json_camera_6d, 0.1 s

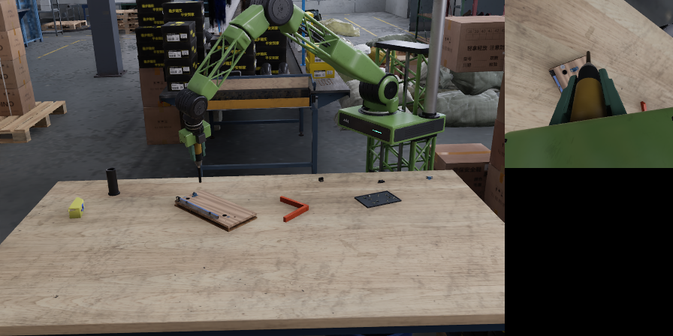R -208 -40 1956, 3 78 63, 75 -43 50, 34. Base. Camera 845, -3 -93 -37
{"arm": {"position": [-0.208, -0.040, 1.956], "rotation": [-0.656, -0.457, 0.600, 0.754, -0.431, 0.496], "gripper": 0.034}, "base": [0.000, 0.000, 0.000]}

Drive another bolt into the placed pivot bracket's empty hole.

{"arm": {"position": [-0.185, -0.048, 1.975], "rotation": [-0.727, -0.481, 0.491, 0.682, -0.415, 0.603], "gripper": 0.023}, "base": [0.000, 0.000, 0.000]}
